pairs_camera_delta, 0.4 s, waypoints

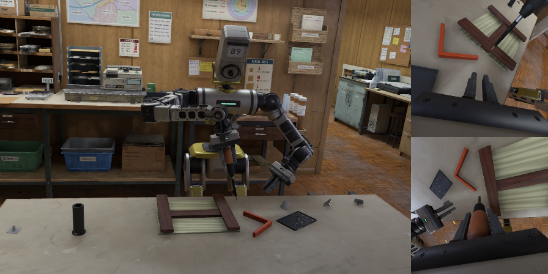R 96 100 1570, 20 93 30, -97 24 -10, 35. L 261 224 1656, -72 69 -12, -55 -46 70, 14. Base. Camera 1515, 6 -96 -28

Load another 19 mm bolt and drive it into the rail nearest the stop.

R: position x=-5 y=+14 z=-35 rotation rx=-2.0 ry=-4.1 rz=+14.0 grip=-10 | L: position x=+44 y=+28 z=-12 rotation rx=+20.9 ry=-30.4 rz=-13.4 grip=+3 | base forward=+0 left=+0 turn_left=+0.0
